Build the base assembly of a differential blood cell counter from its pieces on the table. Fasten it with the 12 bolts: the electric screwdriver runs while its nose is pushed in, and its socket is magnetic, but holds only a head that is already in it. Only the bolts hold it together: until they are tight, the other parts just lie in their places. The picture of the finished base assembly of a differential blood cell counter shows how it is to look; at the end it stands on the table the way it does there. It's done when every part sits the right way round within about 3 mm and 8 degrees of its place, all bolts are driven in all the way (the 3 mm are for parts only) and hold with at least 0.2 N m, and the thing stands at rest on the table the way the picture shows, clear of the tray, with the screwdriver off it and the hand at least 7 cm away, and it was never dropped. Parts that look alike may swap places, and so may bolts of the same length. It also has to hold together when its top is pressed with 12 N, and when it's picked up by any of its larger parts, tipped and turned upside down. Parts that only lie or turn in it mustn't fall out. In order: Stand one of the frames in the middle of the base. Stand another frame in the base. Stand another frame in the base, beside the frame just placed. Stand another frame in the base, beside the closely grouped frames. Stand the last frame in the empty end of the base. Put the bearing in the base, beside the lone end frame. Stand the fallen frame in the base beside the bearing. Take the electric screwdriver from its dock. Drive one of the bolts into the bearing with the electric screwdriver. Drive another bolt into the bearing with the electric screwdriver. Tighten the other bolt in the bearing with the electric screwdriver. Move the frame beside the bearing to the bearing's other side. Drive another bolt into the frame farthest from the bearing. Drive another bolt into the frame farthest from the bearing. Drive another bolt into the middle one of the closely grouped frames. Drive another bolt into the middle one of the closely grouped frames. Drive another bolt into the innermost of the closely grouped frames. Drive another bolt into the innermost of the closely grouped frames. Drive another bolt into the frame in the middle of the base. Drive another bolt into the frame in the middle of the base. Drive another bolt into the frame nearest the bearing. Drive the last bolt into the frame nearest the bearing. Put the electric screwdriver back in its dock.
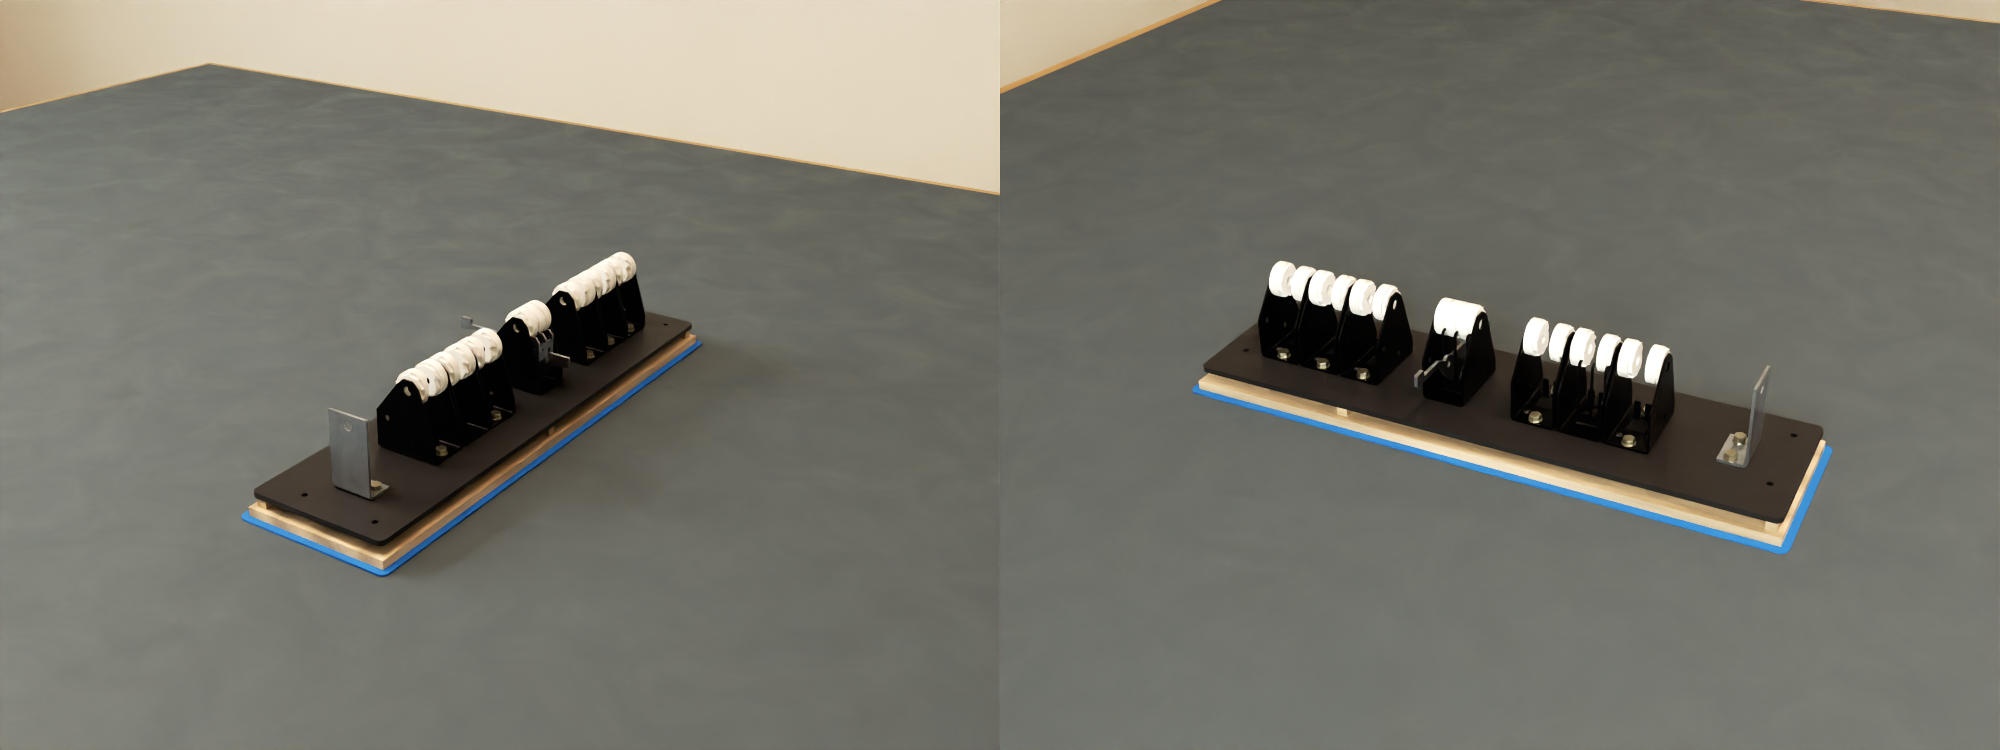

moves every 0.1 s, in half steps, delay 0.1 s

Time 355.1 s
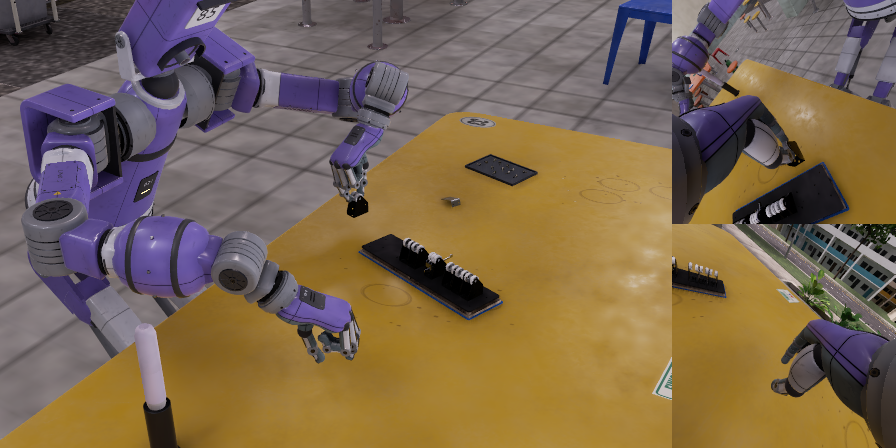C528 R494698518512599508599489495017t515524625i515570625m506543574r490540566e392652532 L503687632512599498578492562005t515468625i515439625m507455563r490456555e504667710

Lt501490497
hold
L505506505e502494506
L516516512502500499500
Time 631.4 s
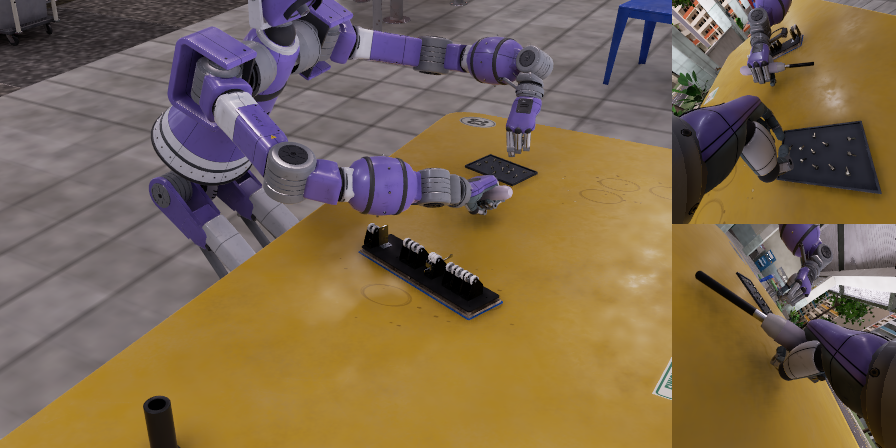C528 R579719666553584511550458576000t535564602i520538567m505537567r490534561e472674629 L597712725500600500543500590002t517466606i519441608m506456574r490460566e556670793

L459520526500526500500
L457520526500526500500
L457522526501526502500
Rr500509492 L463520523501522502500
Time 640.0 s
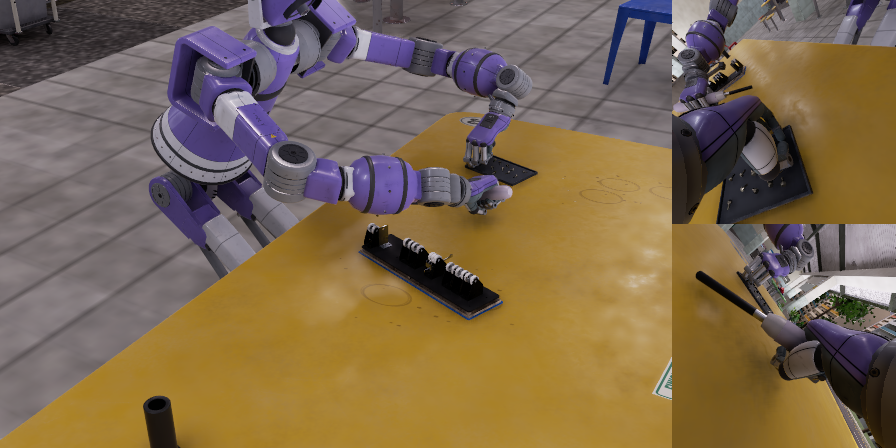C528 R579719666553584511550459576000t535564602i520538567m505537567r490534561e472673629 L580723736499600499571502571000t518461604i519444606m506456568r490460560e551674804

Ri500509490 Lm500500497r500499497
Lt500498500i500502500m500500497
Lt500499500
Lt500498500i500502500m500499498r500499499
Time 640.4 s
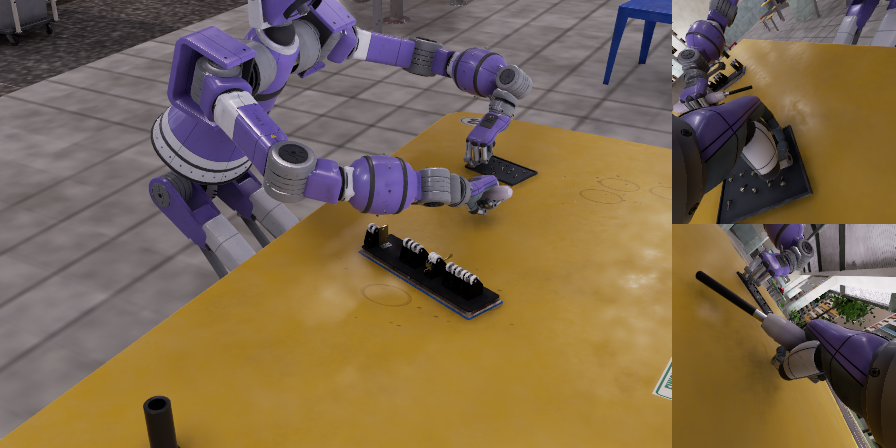C528 R579719666553584511550459576000t535564602i520538567m505537567r490534561e472673629 L580723736499600499571502571000t518460604i519446606m506456565r490459558e551674804

Ri501509490r500510493
Lm500499500
Lm500500501r500500501
hold
Rr499509492
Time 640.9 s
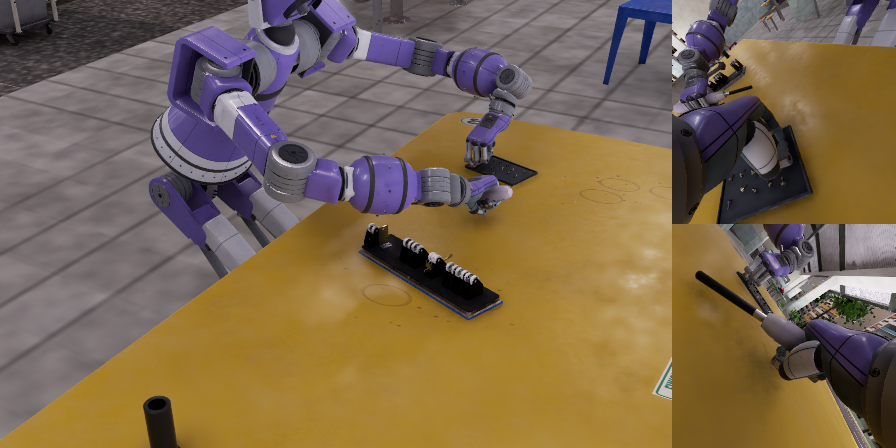C528 R579719666553584511550459576000t535564602i520538567m505537567r491534561e472673629 L580723736499600499571501571000t518460605i519446606m506455565r490458558e551674804

hold
Lm500500501
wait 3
Rr499509492
hold
Rm501509491
L500500500
L498488499499500498500
Ri502509490m500509491 L489474491t500498499
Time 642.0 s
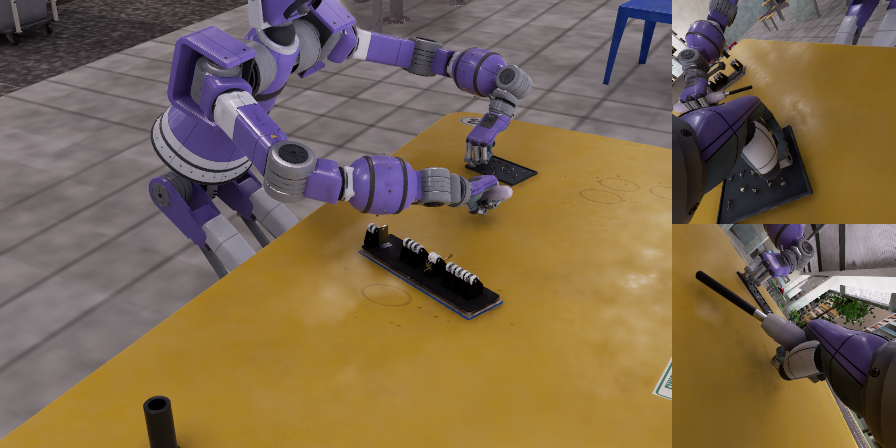C528 R579719666553584511550459576000t535564602i520538567m506537567r491534561e472673629 L580723736499600499571501571000t518459605i519446606m506455565r490458558e551673804

L470476467495502495500i501502500
L449488442492506492500t500498499m500500499r500499499
Ri501509490 L510504514502498501500i500503499m500500498r500499498
Lt500498499
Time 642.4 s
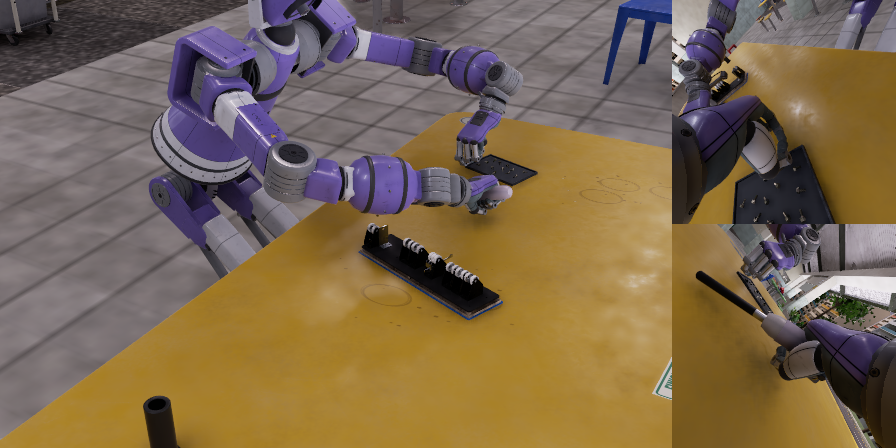C528 R579719666553584511550459576000t535564602i520538567m506537567r491534561e472673629 L579720734501600499570500571000t518459605i519447606m507455564r490457557e550674804

Rm499509491 Lm500500498
Lt500497499
hold
hold
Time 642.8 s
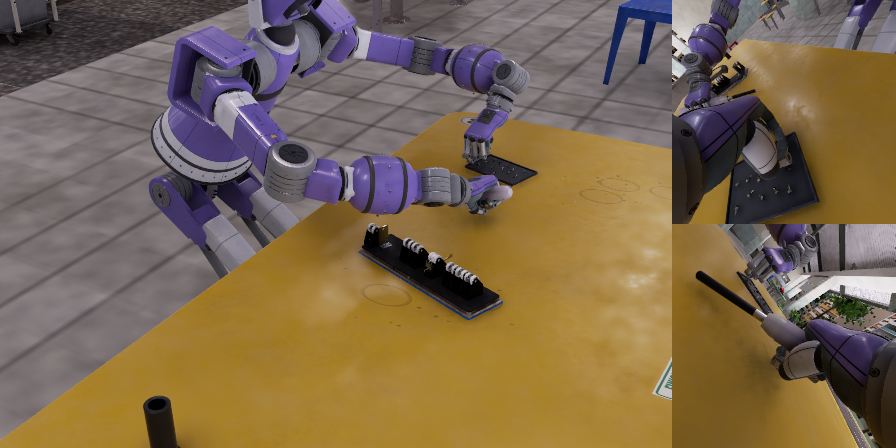C528 R579719666553584511550459576000t535564602i520538567m505537567r491534561e472673629 L579720735500600499570501571000t518459605i519447606m507455563r490457556e550673804

hold
hold
Ri500509490
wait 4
Ri501509490
hold
hold
Rm500509492 L501498498502496499500t500498499i500502499m500500501
L505494495506488498500t500500501i500501500m500501505r500501504
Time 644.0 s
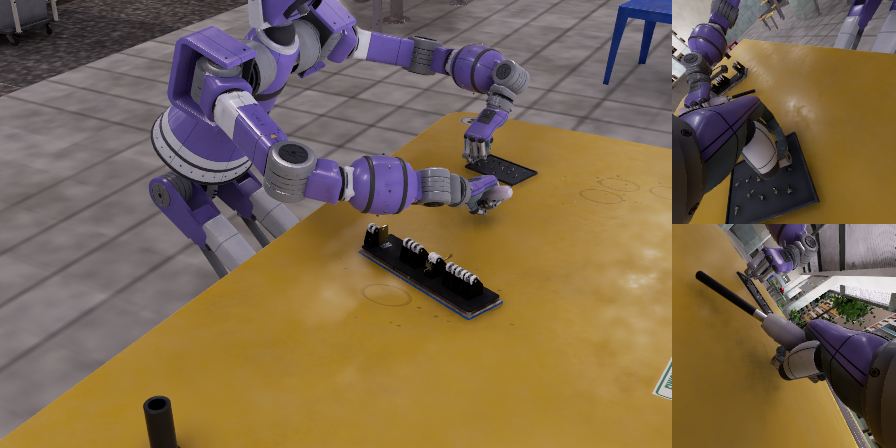C528 R579719666553584511550459576000t535564602i520538567m505537567r491534561e472673629 L579720735500600499570501571000t518459605i519447607m507455563r490457556e550673804

L508492492512474499500t499505501i499496501m500501510r500501505
L514492490520458497500t499506501i499494501m500500507r500503507
L517494487523446494500t500505501m500500503r500502507
L519496484521440492500m500500502e504484505
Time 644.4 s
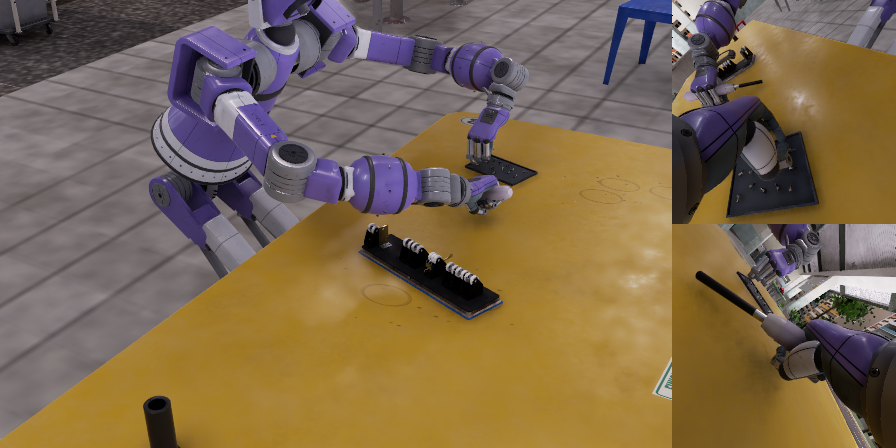C528 R579719666553584511550459576000t535564602i520538567m505537567r491534561e472673629 L582719733501599512548489587000t517464606i518442608m507456571r490460564e551672804

Rr498509492 L519496486517434493500
L522496488510432491500m500500502
L520496488504430491500m500500502
Rr499509492 L518496489497430490500
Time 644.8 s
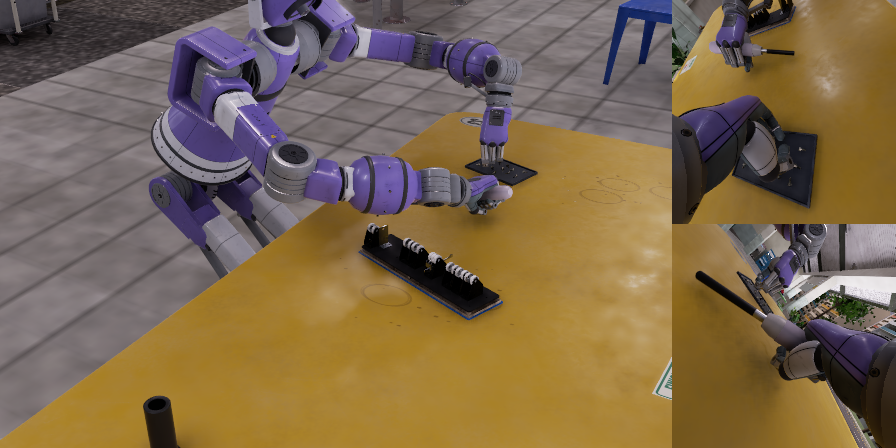C528 R579719666553584511550459576000t535564602i520538567m505537567r490534561e472673629 L586718731499598520502480598001t518465607i518441608m507457573r490460566e551669807

Ri502509490 L520496490491430490500
L518496491487432491500
L517496493483434490500
Rm500509491r500509492 L517496493478438489500
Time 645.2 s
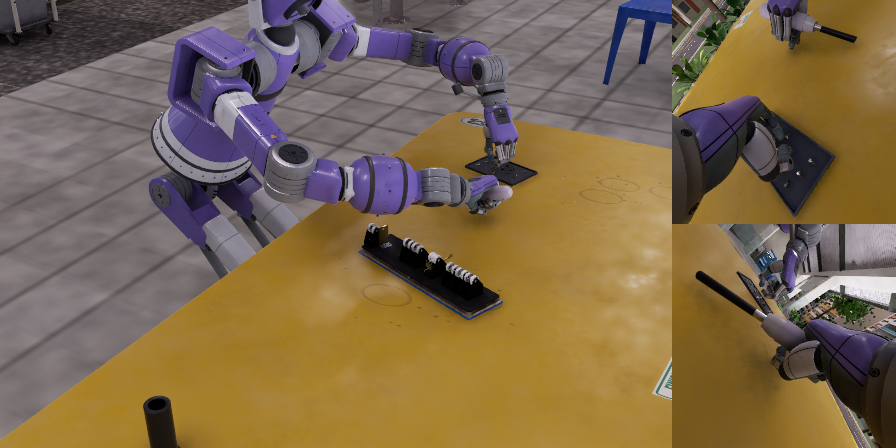C528 R579719666553584511550459576000t535564602i520538567m505537567r490534561e472673629 L590717729497599511455488589001t518465607i518441608m507457574r490460566e548669811

Ri501509490 L513500496479450491500
L508508498484466496500
L504510499493480498500
hold
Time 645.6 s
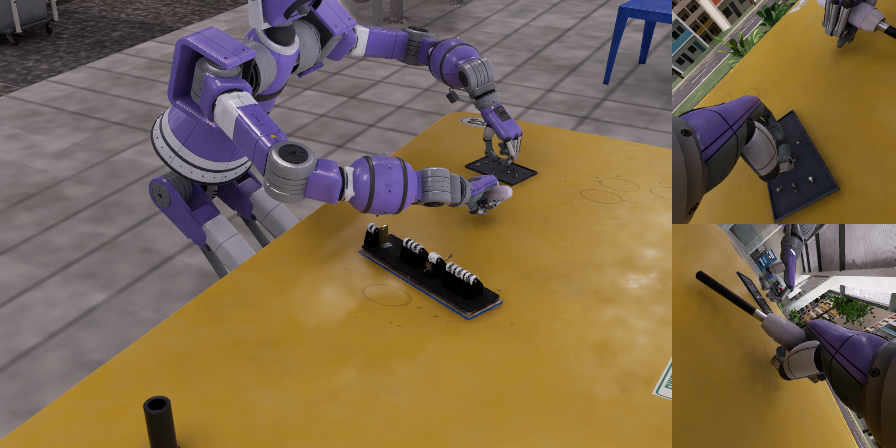C528 R579719666553584511550459576000t535564602i520538567m506537567r491534561e472673629 L592718728500600500433500574001t518465607i518441608m507457574r490460566e546670815

hold
L500500500
hold
hold
hold
Ri500509490r499509492
hold
hold
hold
hold
hold
Ri501509490
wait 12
Ri502509490
hold
hold
hold
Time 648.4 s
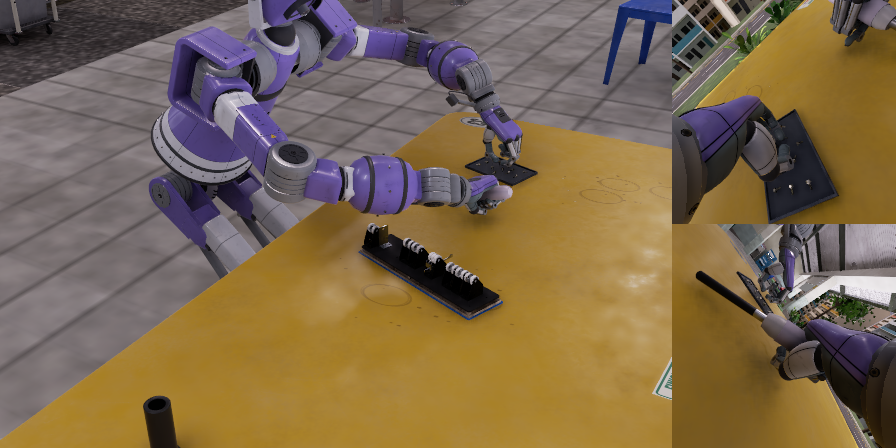C528 R579719666553584511550459576000t535564602i520538567m506537567r491534561e472673629 L592718727500600500432500573001t518465607i518441608m507457574r490460566e546670814

Ri501509490m500509492
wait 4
L495502495498502501500t500501500i500499500
L486508487498506501500
Ri500509490 L479514485500510500500i500499500
L482520486500510500500t500501500e501502496
L487520491
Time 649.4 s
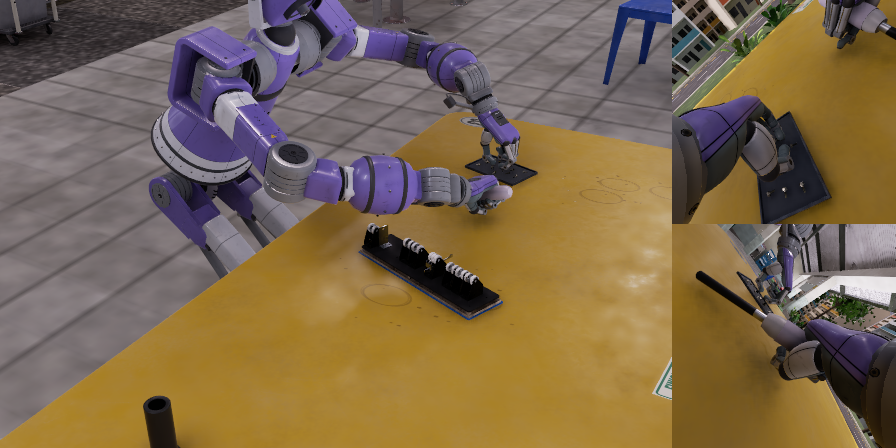C528 R579719666553584511550459576000t535564602i520538567m506537567r491534561e472673629 L589720725500600500436500576002t518466607i518440608m507457574r490460566e546671814

L495518495
L498514499
hold
L500502500
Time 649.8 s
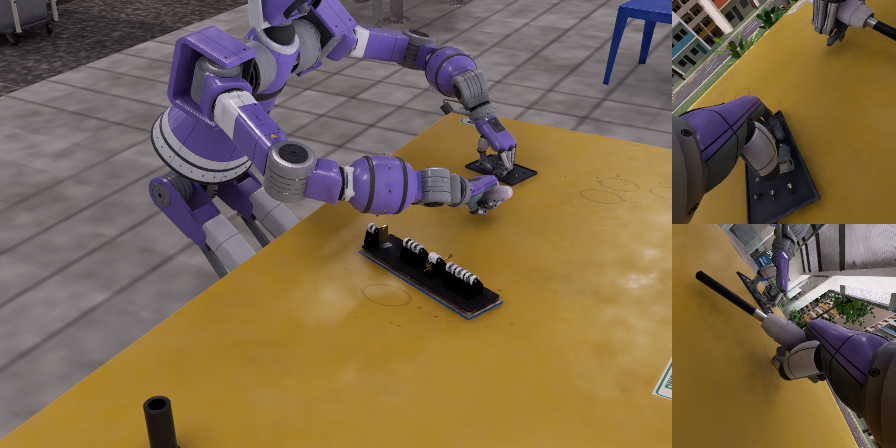C528 R579719666553584511550459576000t535564602i520538567m506537567r491534561e472673629 L588723724500600499437500577003t518466607i518440608m507457574r490460566e546672813

hold
Ri501509490
hold
Li500499500
hold
hold
L500502500
L499504498
Li499500501
hold
Rm499509491
hold
Ri502509490 Li499499501
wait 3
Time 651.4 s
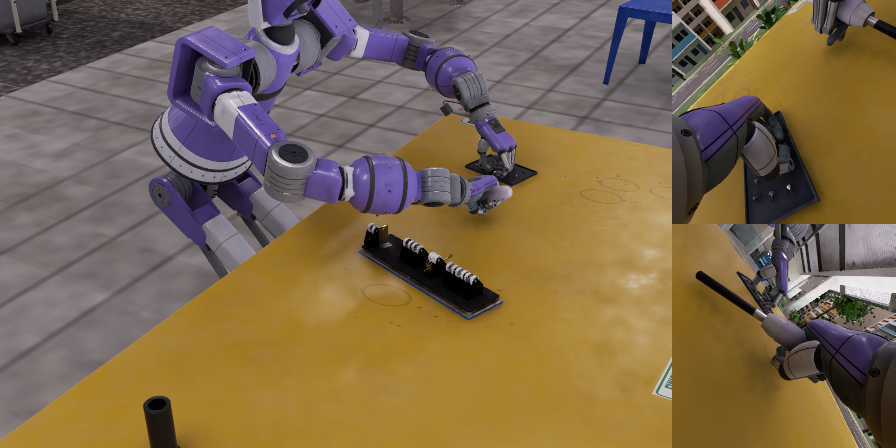C528 R579719666553584511550459576000t535564602i520538567m505537567r490534561e472673629 L588723724500600499437501577003t518466606i518439608m507457574r490460566e546672813

L499504502i499498501
Ri501509490r498509493 Lt500499500i500500501
Rm500509491 L499504502t500498499i500502499r500500499
Lt501496498i501504498m500500497r500500497
Li501504498
Rr499509492 Lt500497499m500500497r500500497
Li500502500m500500497r500500497
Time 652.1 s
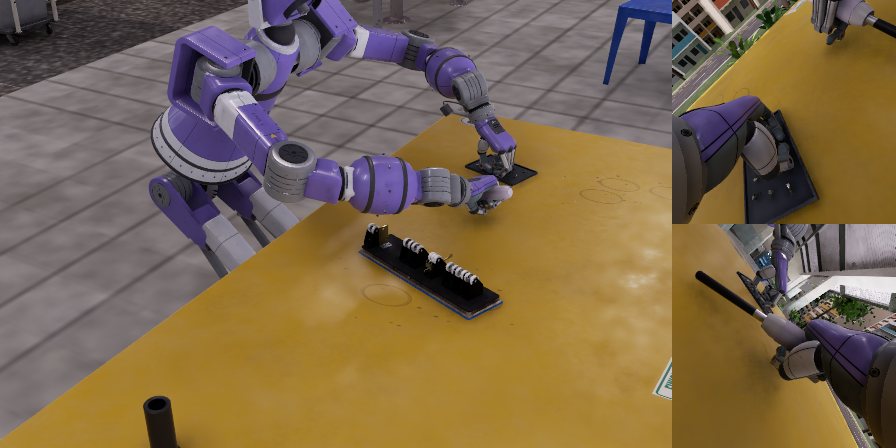C528 R579719666553584511550459576000t535564602i520538567m505537567r490534561e472673629 L588724724500600499437500577000t518463605i519443606m507457571r490460563e546672813

Rr500509492 Lm500500497r500500497
Ri500509490 L500500500t500498500m500500497r500500497
Rm501509492 Li500502500m500500497r500499497
Lm500500497r500499497
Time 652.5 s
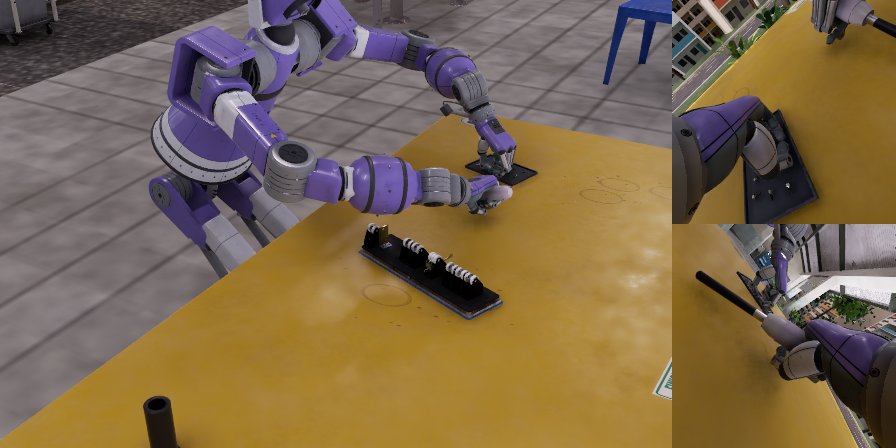C528 R579719666553584511550459576000t535564602i520538567m505537567r491534561e472673629 L588724724500600499437500577000t518461605i519445606m507457567r490460559e546672813

Lt500498499m500500497
Li500502500m500500497r500499498
Lt500500501i500500501m500499498
Lt500503502i500498502m500499501r500499501
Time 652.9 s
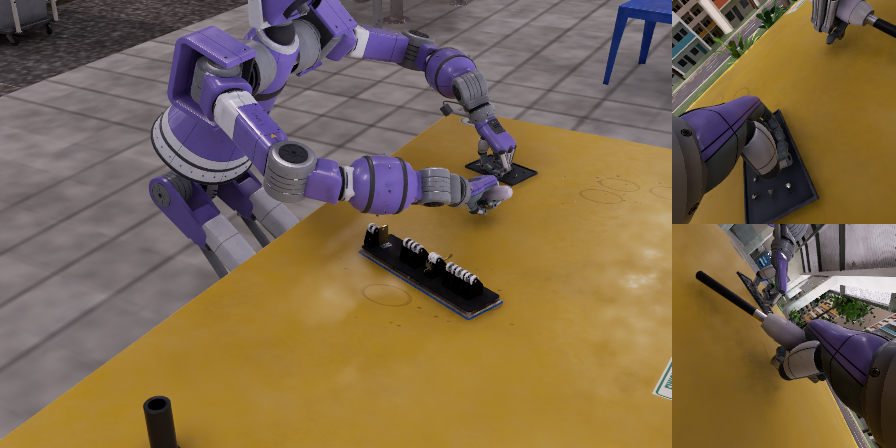C528 R579719666553584511550459576000t535564602i520538567m506537567r491534561e472673629 L588724724500600499437500577000t518460604i519446606m507456564r490458557e546672813

Ri501509490m499509492 Lm499500505r500501505
Li499497502m499501507r500501506
Lm500500506r500501505
Lm500500502r500500503
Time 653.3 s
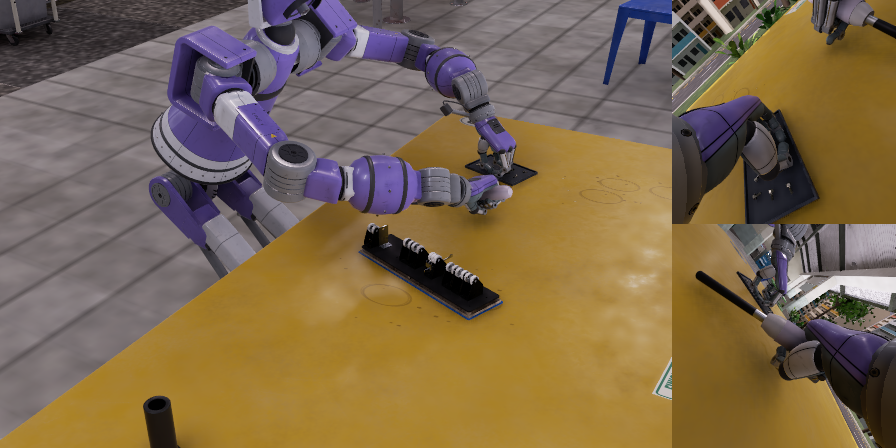C528 R579719666553584511550459576000t535564602i520538567m505537567r491534561e472673629 L588724724500600499437500577000t518462606i519445607m506457570r490459562e546672813

Rm500509491 L501502502m500500502r500500502
Lt500497500i500502501m500500503r500500503
Lt499496500i500504501
hold
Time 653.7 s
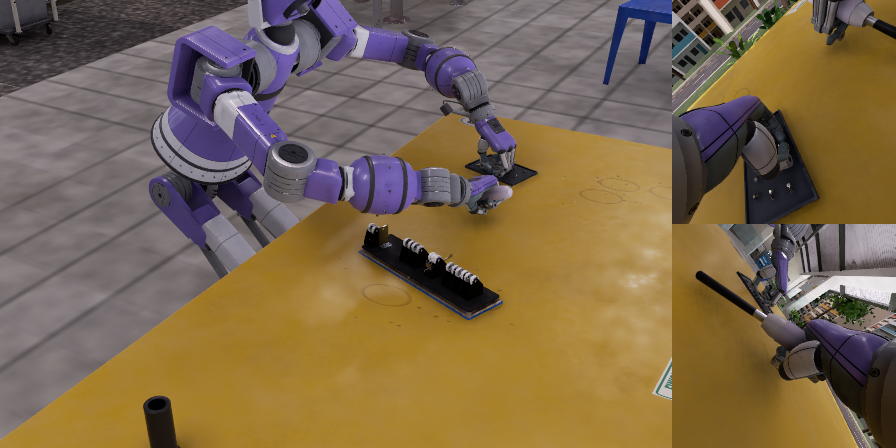C528 R579719666553584511550459576000t535564602i520538567m505537567r491534561e472673629 L588723724500600499437501577000t518460606i519446608m506457573r490459566e546672814

Lt500499500i500501500
Ri502509490 Lt501499499i501501499r500500499
Lt501497497i501504497m500500497r500500497
hold
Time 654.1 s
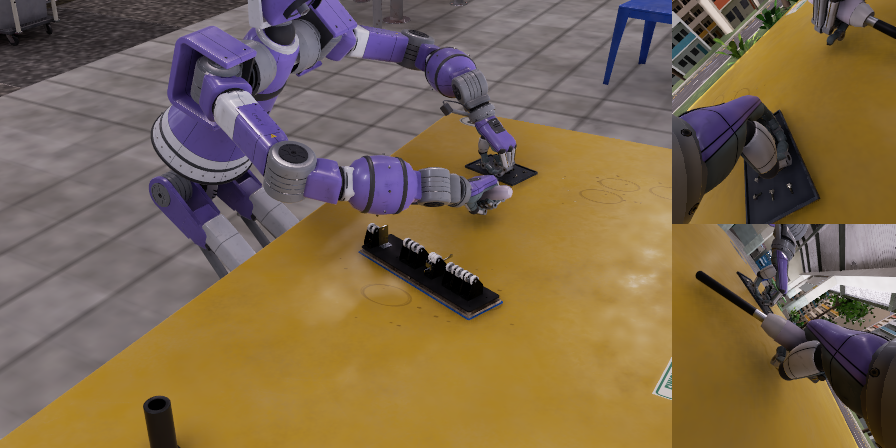C528 R579719666553584511550459576000t535564602i520538567m505537567r491534561e472673629 L588723724500600499437500577000t518460606i519447607m506457573r490459565e546672814

Lt500496498m500500497r500500497
Lm500500497r500500497
Lm500500497
Lm500500497r500500497
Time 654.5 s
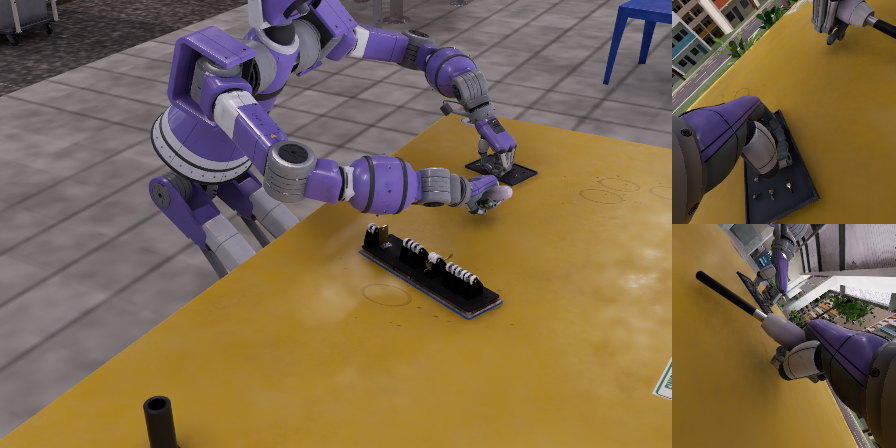C528 R579719666553584511550459576000t535564602i520538567m505537567r491534561e472673629 L588724724500600499437500577000t518460605i519447607m507456568r490459561e546672814

Ri501509490 Lm500500497
Lm500500497r500499497
Lm500500497r500499497
Ri500509490 L496492499501502498500
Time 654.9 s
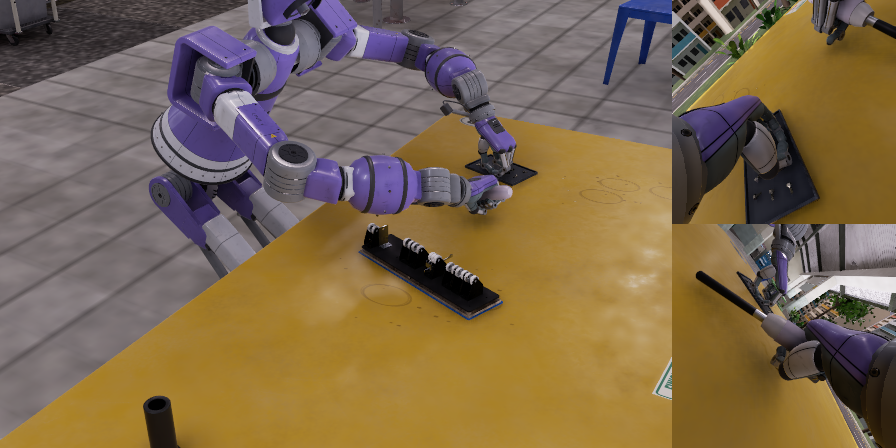C528 R579719666553584511550459576000t535564602i520538567m505537567r491534561e472673629 L588724724500600499437500577000t518460605i519447607m507456565r490458558e546672814

L493476496501508498500m500499498r500499498
L475474484498526494500
L454484469497546490500m500499499r500499499
L436496457498562486500
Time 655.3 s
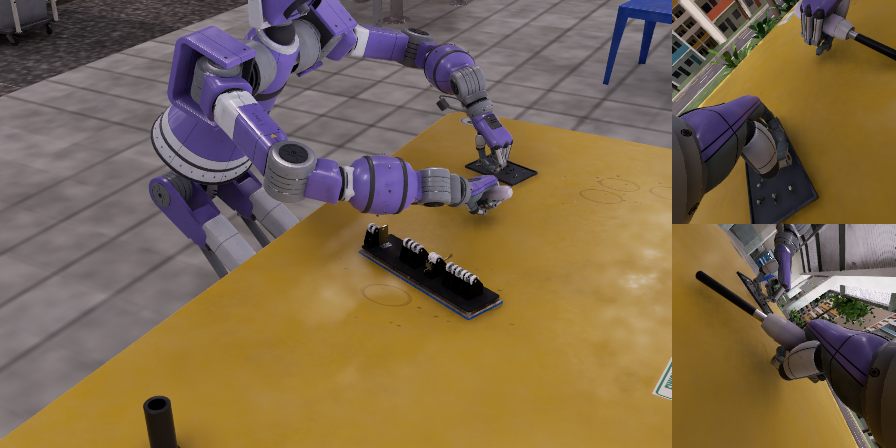C528 R579719666553584511550459576000t535564602i520538567m505537567r491534561e472673629 L583720721504600499451503587000t518460606i519447607m507455563r490457556e546671814

L433498452498568486500
L431498453498572486500
L431496453498572486500
L431498453498572486500
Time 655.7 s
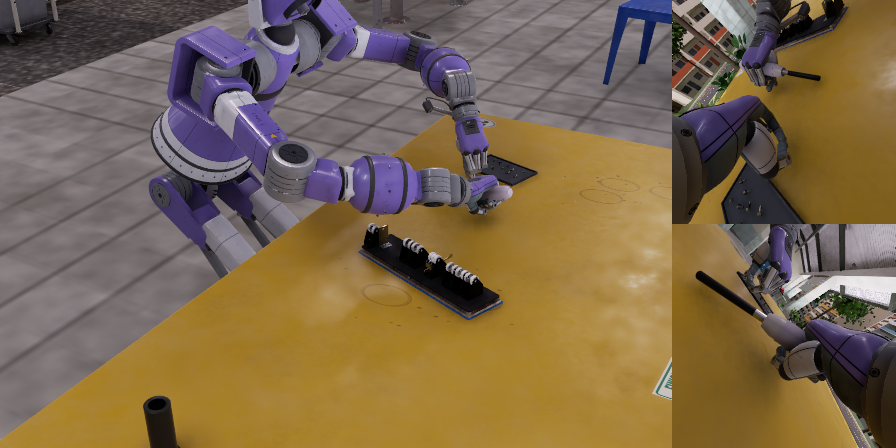C528 R579719666553584511550459576000t535564602i520538567m505537567r491534561e472673629 L567719710514599492506507600000t518460606i519447607m507455563r490457555e547673810

Ri501509489 L429498453498572486500
L431498453498572484500e519510455
L431498453498572484500
Rm500509492 L433500454498570486500
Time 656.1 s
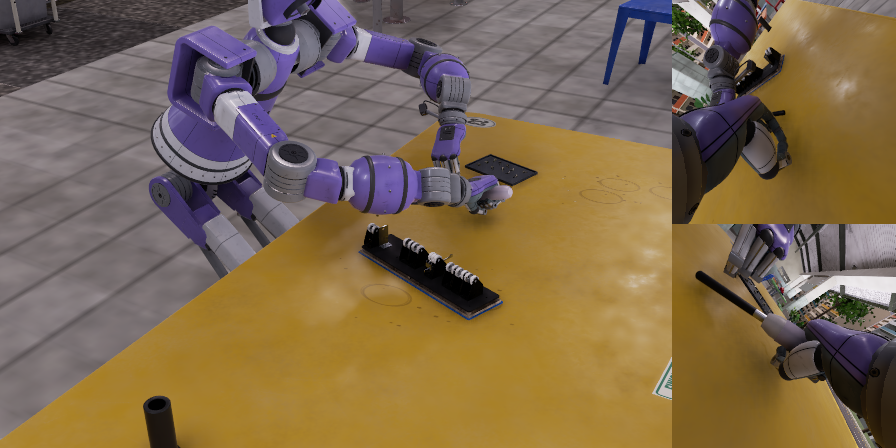C528 R579719666553584511550459576000t535564602i520538567m505537567r491534561e472673629 L553719700518597483555505583000t518460606i519447607m507455563r490457555e551675801

L434502458499568488500
L452508468499552490500
Ri502509490 L469516479500534492500
L487514491499514496500
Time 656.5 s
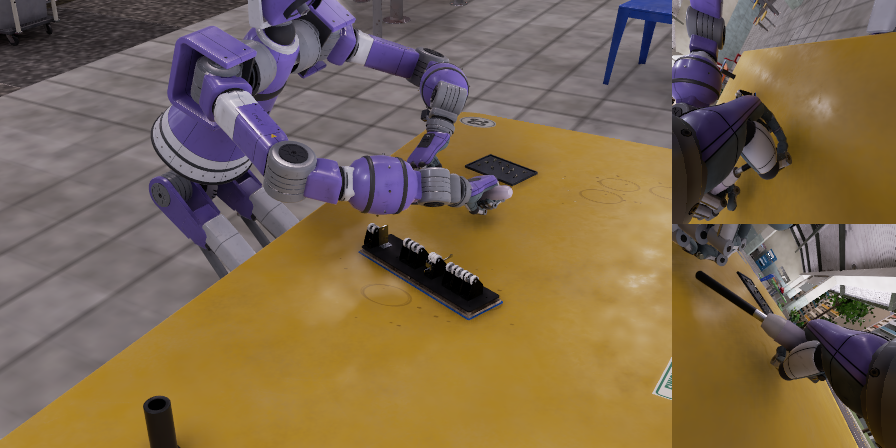C528 R579719666553584511550459576000t535564602i520538567m505537567r491534561e472673629 L545720694518595476578500562000t518460606i519447607m507455563r490457555e553679791

L495508497500504500500
Ri501509490
hold
L500500500500500500500
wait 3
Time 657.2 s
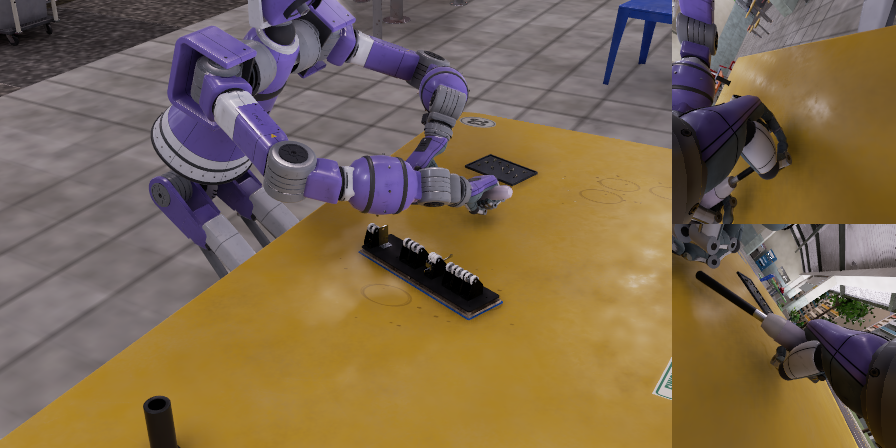C528 R579719666553584511550459576000t535564602i520538567m506537567r491534561e472673629 L544721694518595476579500561000t518460606i519447607m507455563r490457555e553679790

hold
Lt501497499
L500502500
L500504500
L500504500
Ri500509490 L500504500
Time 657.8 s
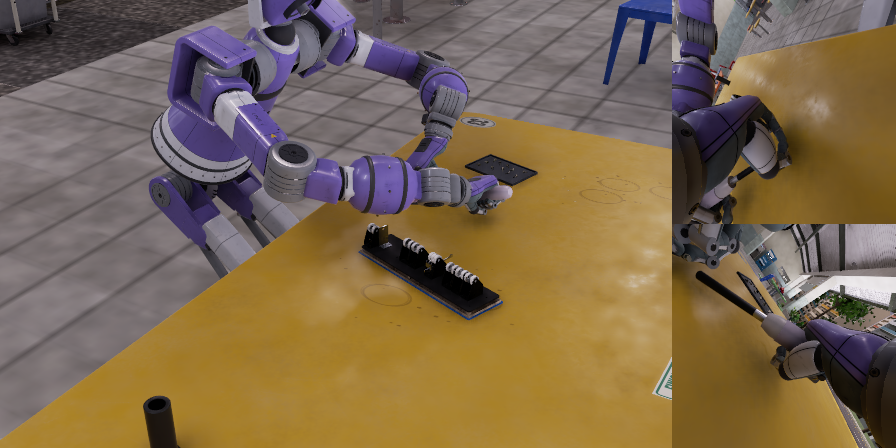C528 R579719666553584511550459576000t535564602i520538567m506537567r491534561e472673629 L544722694518595476579500561000t518460606i519447607m507455563r490457555e553680790

L500504500
L498504501
L498504501
Ri501509490 L498504501
